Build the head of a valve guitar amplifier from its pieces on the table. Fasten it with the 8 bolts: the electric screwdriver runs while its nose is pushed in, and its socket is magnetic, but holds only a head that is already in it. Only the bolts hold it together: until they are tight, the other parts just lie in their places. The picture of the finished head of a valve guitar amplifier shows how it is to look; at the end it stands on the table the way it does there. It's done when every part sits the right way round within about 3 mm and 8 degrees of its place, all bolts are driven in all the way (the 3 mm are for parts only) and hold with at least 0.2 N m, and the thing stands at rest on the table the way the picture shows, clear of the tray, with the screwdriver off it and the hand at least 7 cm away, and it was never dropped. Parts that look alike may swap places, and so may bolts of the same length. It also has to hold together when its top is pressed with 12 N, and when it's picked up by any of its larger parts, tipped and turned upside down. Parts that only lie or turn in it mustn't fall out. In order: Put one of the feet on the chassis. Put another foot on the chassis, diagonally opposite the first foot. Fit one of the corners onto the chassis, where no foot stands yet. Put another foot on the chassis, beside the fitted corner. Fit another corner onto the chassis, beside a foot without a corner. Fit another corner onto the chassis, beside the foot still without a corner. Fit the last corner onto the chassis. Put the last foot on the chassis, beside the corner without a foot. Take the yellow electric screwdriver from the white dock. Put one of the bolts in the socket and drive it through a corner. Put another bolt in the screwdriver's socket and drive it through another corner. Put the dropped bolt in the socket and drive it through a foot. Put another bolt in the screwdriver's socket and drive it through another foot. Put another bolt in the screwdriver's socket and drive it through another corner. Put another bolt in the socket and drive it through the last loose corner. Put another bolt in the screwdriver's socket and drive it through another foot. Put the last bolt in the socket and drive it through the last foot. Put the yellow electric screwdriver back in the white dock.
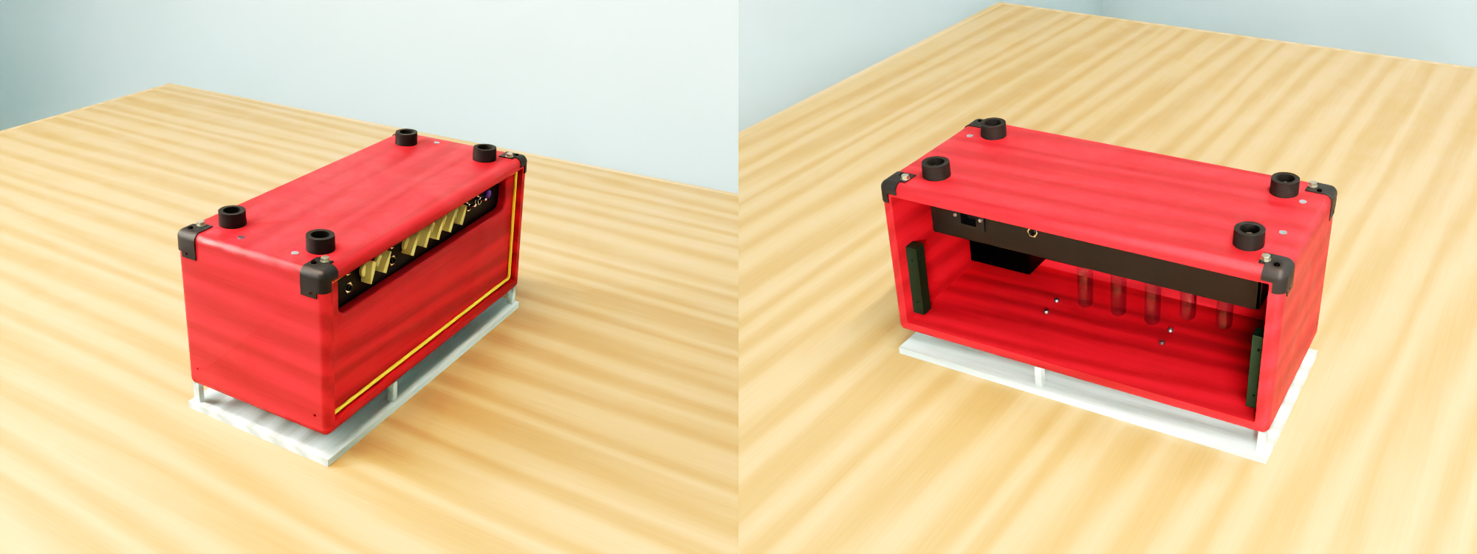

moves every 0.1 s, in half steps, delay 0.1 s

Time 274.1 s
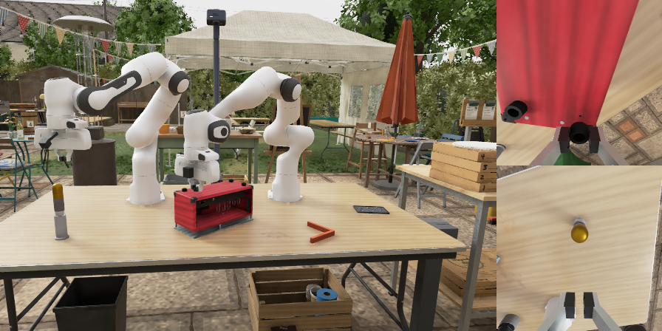C511 R331560558501600501400501508009e408475644 L452585561501600501581500442020e530486636

L500518500
L500514500
L500510500
L500508500
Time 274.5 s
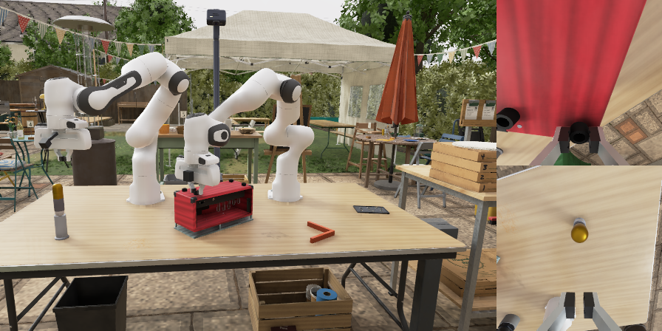C511 R331560558501600501400501508009e408475644 L452589561501600501581499442020e530487635

L500506500
hold
L500502500
hold
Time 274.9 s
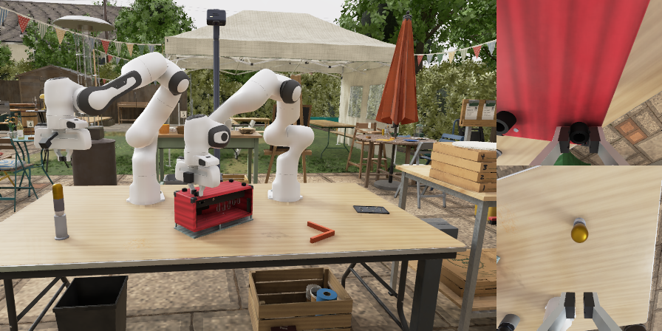C511 R331560558501600501400501508009e408475644 L452590561501600501581499442020e530487634

hold
hold
hold
hold
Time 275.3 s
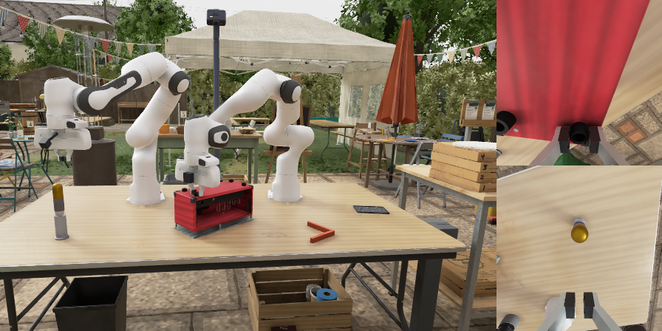C511 R331560558501600501400501508009e408475644 L452590561501600501581499442020e530487634

hold
L500502500500500500508
hold
hold
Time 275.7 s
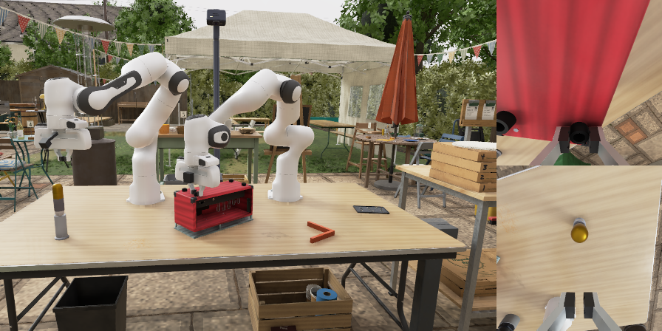C511 R331560558501600501400501508009e408475644 L452590561501600501581499442020e530487634

hold
hold
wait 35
R500500500500500500540
R499504494500498500540 L500490502
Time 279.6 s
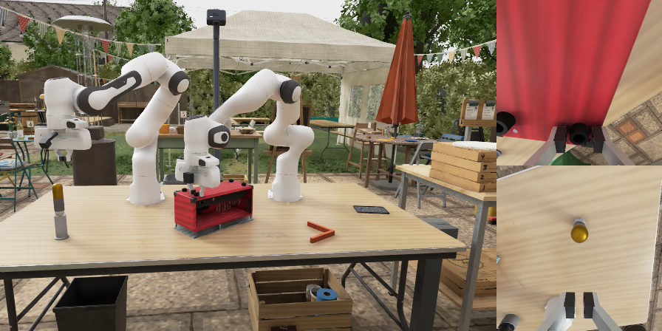C511 R331560558501600501400501508009e408475644 L452590561501600501581499442028e530488634

R497512486500496500540 L502478502500500500497
R495522473500490500535 L514464501
R491530463498480502500 L534458501500498500500
R492536457498474500500 L562468504500492500497
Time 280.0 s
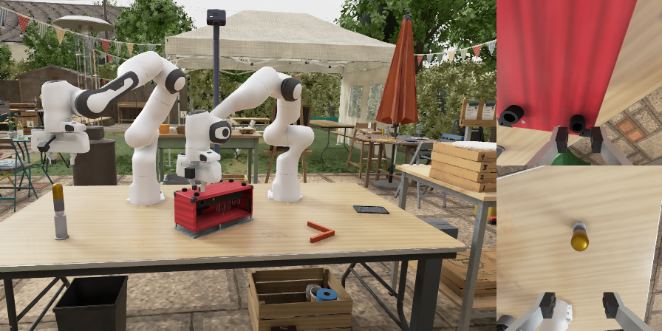C511 R330563554501600501400501503060e404474642 L454585561501600501581499442025e531485636

R492542457498472500500e439488470 L586490508500486500500
R493540467498478502500 L599508512502480500497
R496534482 L599514512502474500500
R497522490498498500500 L600516509500466500497
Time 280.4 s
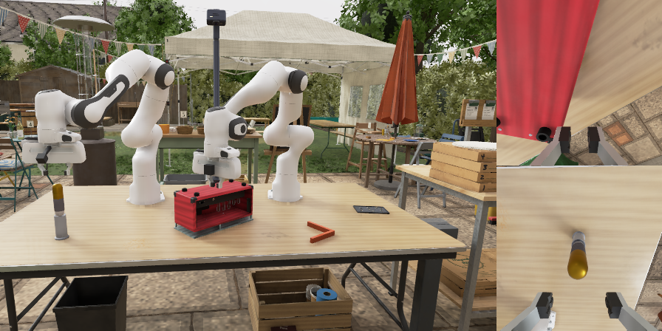C511 R329572547500600501401500485060e392471636 L473583563501600501588500452019e537478644

R498514496 L602516508500460500500
R498508500 L602518510500454500497
R500506500 L599522515502450498500
R498504500 L601522516502448498497
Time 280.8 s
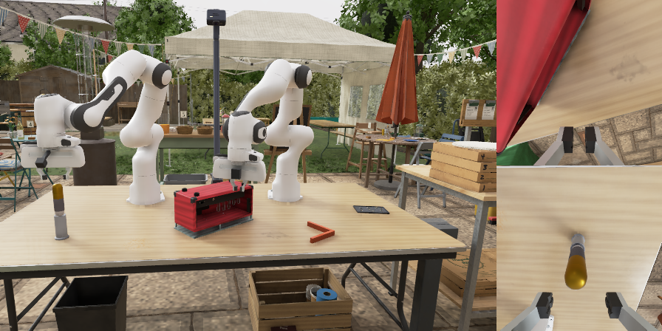C511 R328575546501600500401501485060e389471634 L494587565500600501598500482013e542473652

L601518512500446500500
L604518510500446500500
L601520512500448498500
L601520512500448498500
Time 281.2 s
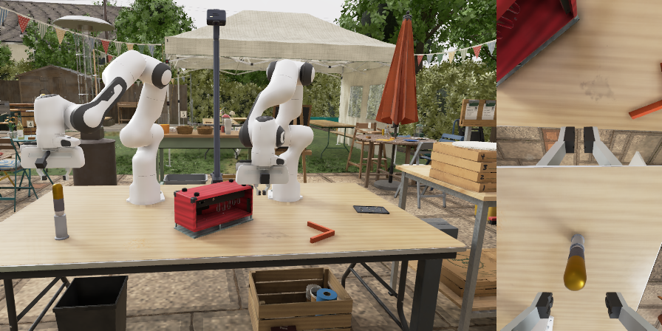C511 R328575546501600500401501485060e389471634 L516591568500600501597500522010e546470657

L603522512500448498500
L603520518500448500500
L598516525500448500500
L595512531500446498500
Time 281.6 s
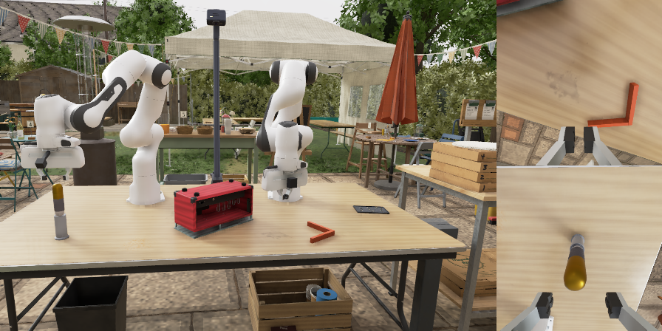C511 R328575546501600500401501485060e389471634 L538595571499600501581500558010e549470659

L595510539500446498500
L592510545500448500500
L588510547500448500500
L590512549500448498500
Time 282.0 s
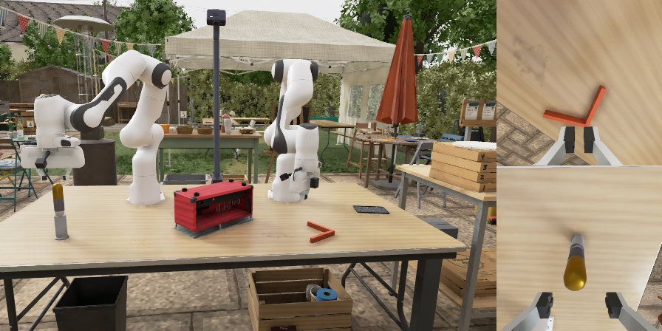C511 R328575546501600500401501485060e389471634 L558598579499600501551500586010e552468664

L591510553500448498500
L589510557500448500500
L583510558500446500500
L583510560502446498500
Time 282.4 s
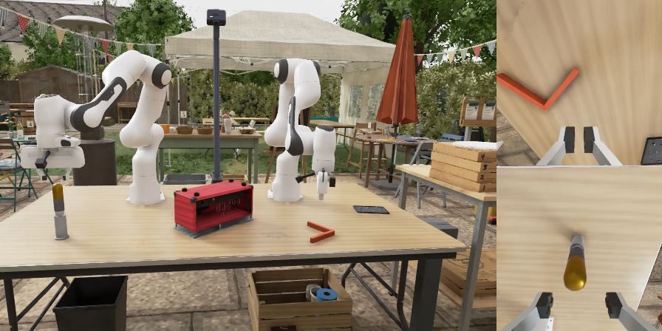C511 R328575546501600500401501485060e389471634 L577600591499600500514500599010e555467668

L587508561502448498500
L587508561500448500500
L583510560500448500500
L583508558502448498500
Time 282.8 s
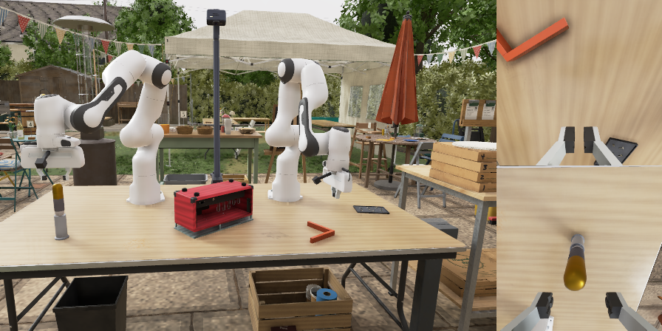C511 R328575546501600500401501485060e389471634 L595602603498600500473500596010e558466672

L585506558502448498500
L585510558500450500500
L583516556500454500500
L583516558500462498500
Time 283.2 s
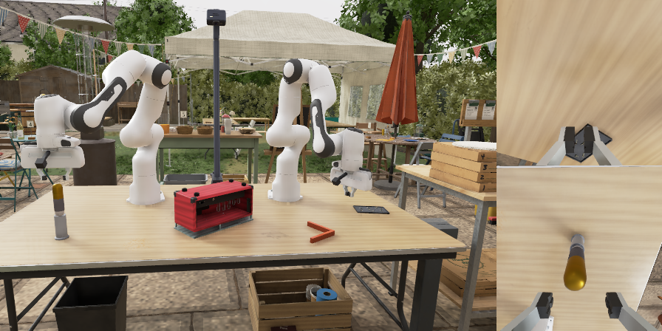C511 R328575546501600500401501485060e389471634 L614604616498600500439499579010e563467673

L585512560500468498500
L581510558500476498500
L575510551502482500500
L562508542502490500500
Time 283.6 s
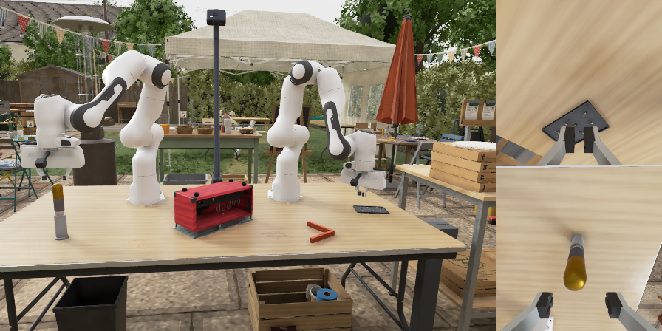C511 R328575546501600500401501485060e389471634 L631607628499600499423499564010e569468671

L549504533500494498500
L532500521
L519500512
L510500505
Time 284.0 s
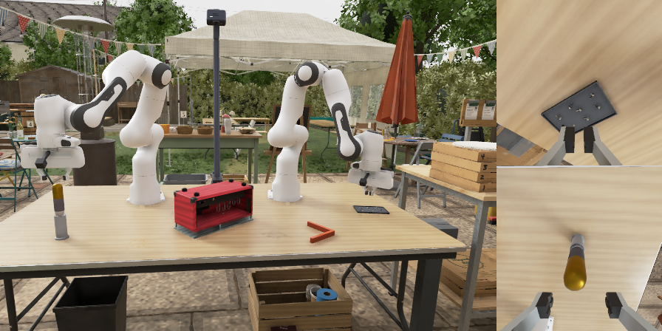C511 R328575546501600500401501485060e389471634 L641607635499600499420499561010e574470670

L506500503
hold
L502500500500498500500
hold
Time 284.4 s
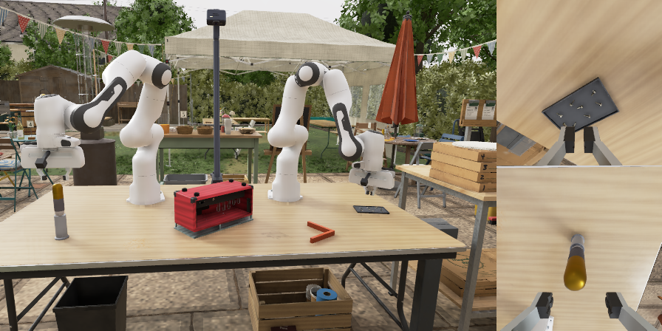C511 R328575546501600500401501485060e389471634 L642607635499600500420499560010e575470670

L500500500500500500500
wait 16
R502502500
R504514500
R506526499
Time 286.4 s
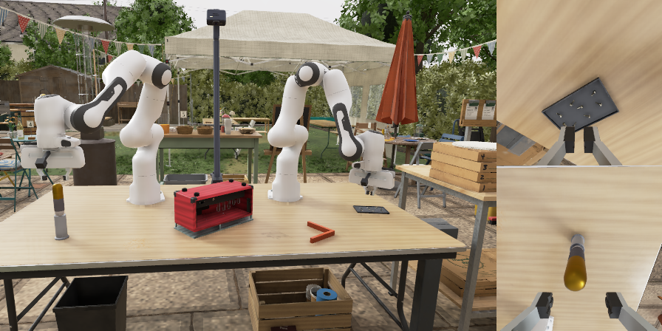C511 R328575546501600500401501485060e389471634 L642607635499600500420499560010e575470670

R504536500
R504538500
R504536502
R504532500
